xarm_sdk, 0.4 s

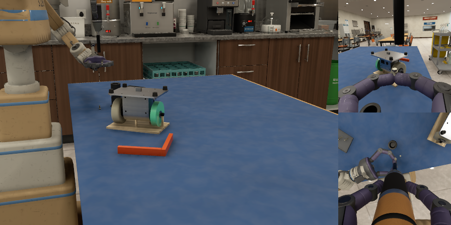R 295 -53 1118, 0 0 -100, -26 -96 0, 30, tips 0 -24 146, 0 23 146. L 305 -61 929, 17 -99 0, -99 -17 0, 0, tips 0 7 130, 0 -7 130. Base. Camera 155 -1482 1139, 27 92 -27, 96 -28 0
right.set_servo_cartesian([294.8, -52.9, 1118.3, -179.9, 0.2, -15.2])
right.set_gripper_position(201)
right.move_thumb(0.0, -23.5, 146.1)
right.move_index(0.0, 22.8, 146.5)
left.set_servo_cartesian([305.3, -61.1, 929.0, 145.7, -89.8, -45.9])
left.set_gripper_position(0)
left.move_thumb(0.0, 7.2, 129.8)
left.move_index(0.0, -7.0, 130.3)
base.move(0.0, 0.0, 0.0)

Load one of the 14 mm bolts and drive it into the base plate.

right.set_servo_cartesian([295.7, -53.1, 1118.1, -179.9, 0.2, -18.2])
right.set_gripper_position(102)
right.move_thumb(0.0, 1.5, 135.4)
right.move_index(0.0, -12.2, 129.4)
left.set_servo_cartesian([305.2, -61.4, 928.8, 146.1, -89.7, -46.3])
left.move_thumb(0.0, 1.4, 125.8)
left.move_index(0.0, 2.5, 124.4)
base.move(0.0, 0.2, 0.0)
